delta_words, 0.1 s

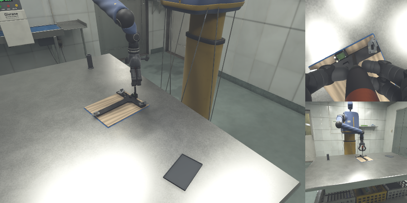R -100 544 1041, 0 100 -9, 24 -9 -97, 20, tips 0 -23 158, 15 18 160, -15 21 160. Base. Camera 669, 0 54 84, 100 0 0

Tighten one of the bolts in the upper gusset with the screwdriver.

R right 1 down 5 tipaway 0 close 15t500511495i500492495m500490495
